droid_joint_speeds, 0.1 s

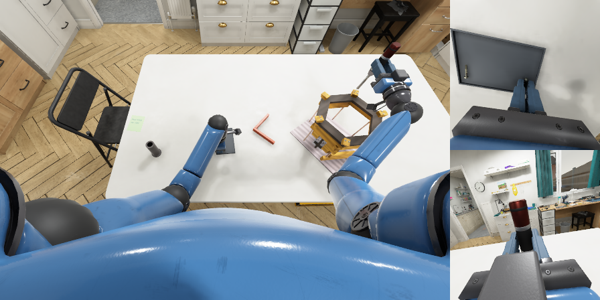R joints 44 29 79 74 -47 -66, 676 -579 359, 100 1 3, 1 -100 0, 30. L joints -25 15 81 0 -95 120, 487 27 15, 0 0 -100, -100 -9 0, 8. Torso joints 681. Base. Head 0 64. Camera 91 0 826, 44 0 -90, 0 -100 0

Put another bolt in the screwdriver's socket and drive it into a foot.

[0.00, 0.00, 0.05, -0.04, -0.02, 0.06, 1.00, 0.00, -0.01, 0.03, 0.00, -0.02, 0.00, 0.88, 0.000, 0.000, 0.000, 0.00, 0.00, 0.00]
